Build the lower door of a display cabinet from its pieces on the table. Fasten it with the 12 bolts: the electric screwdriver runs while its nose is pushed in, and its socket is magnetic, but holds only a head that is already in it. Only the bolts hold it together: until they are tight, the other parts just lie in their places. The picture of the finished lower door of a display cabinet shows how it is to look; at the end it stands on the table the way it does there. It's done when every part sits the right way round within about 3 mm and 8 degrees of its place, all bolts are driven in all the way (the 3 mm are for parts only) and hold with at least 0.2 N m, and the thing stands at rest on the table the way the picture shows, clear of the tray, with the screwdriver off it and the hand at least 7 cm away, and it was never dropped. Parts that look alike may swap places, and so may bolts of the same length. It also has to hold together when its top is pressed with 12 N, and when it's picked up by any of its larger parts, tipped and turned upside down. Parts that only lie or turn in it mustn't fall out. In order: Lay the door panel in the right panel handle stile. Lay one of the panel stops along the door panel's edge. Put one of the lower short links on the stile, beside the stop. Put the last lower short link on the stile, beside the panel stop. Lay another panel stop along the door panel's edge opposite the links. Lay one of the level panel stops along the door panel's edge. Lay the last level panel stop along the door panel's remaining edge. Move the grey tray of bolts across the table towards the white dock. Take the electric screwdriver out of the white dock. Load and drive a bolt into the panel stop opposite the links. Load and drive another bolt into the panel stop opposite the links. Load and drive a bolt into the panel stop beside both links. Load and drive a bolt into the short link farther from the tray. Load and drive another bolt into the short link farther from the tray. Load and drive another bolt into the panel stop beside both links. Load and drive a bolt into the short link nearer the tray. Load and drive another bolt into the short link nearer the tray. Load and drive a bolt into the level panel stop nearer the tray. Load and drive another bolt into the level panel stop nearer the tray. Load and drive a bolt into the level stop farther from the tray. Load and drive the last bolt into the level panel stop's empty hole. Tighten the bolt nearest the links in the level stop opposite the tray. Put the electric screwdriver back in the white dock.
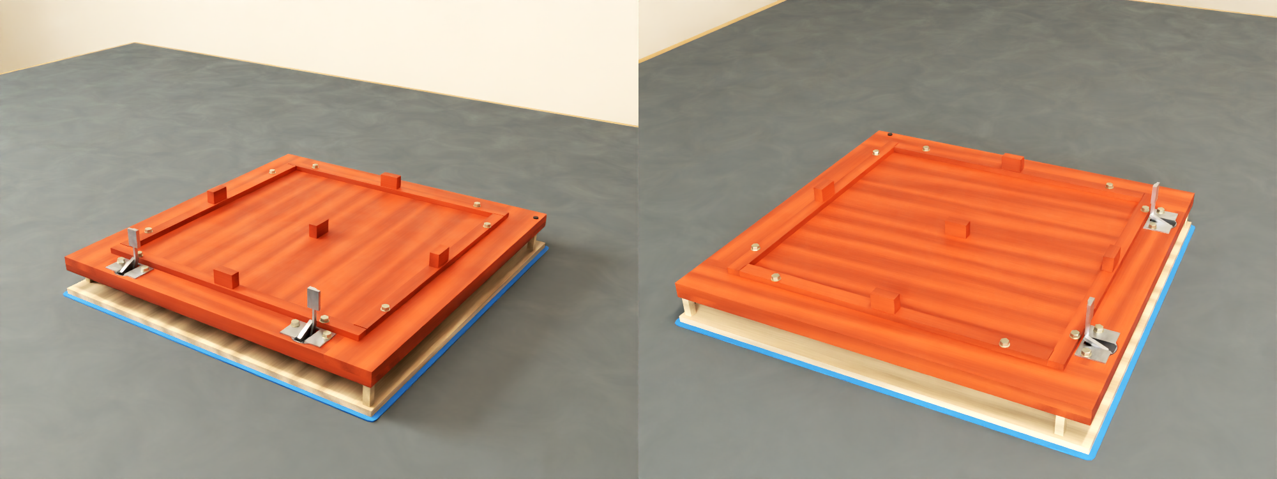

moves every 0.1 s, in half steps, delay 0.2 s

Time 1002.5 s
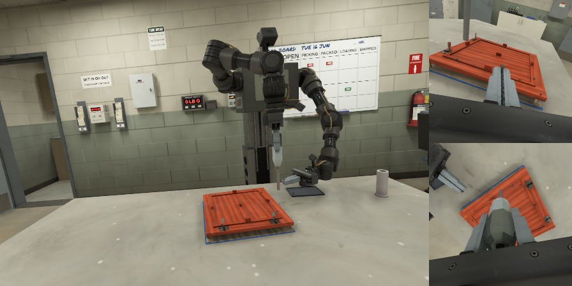C510 R556541434501600499472499404034e507449464 L567585455405507470470500595002e653532515

R544470574e514478502
R541472569e521472503
R534478557e521468503
R522484543e518472505
R511488523
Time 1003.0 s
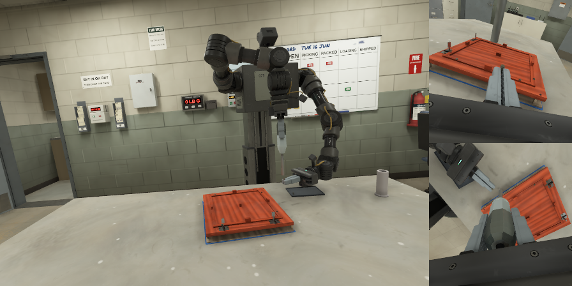C510 R567534453501600499472499404034e510443465 L567585455405507470470500595002e653532515

R502494510
R501496502
hold
hold
hold
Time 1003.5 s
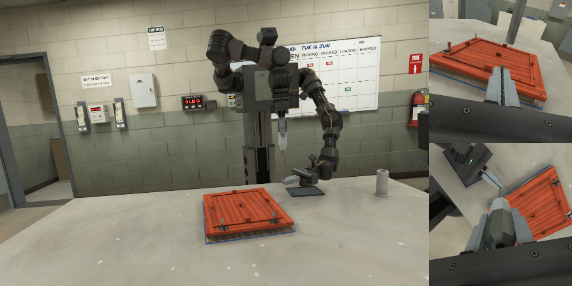C510 R568533456501600499472499404034e512441465 L567585455405507470470500595002e653532515

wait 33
R500502500
R500512500
R500524500
R500534500e506518495
R500534500
